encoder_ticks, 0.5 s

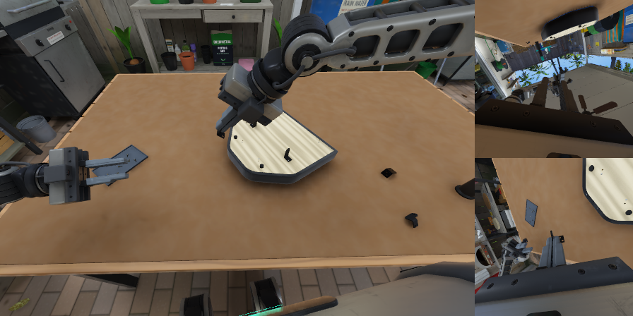R joints 110 45 -109 119 -85 42 86, 428 -45 231, 26 56 -79, -12 -79 -60, 1. L joints 55 69 -84 92 -4 63 33, 402 189 166, 4 -100 -5, 87 0 50, 23. Torso joints 382. Base. Head -11 50. Camera 115 -15 491, 63 -13 -77, -19 -98 0
3298,2566,807,3406,1076,2524,3021,1,2679,2832,1091,3099,2001,2770,2419,23,382,0,0,2048,1920,2617

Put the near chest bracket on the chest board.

3347,2657,768,3291,1229,2734,3002,0,2681,2833,1091,3101,2001,2769,2421,23,381,0,0,2048,1918,2616
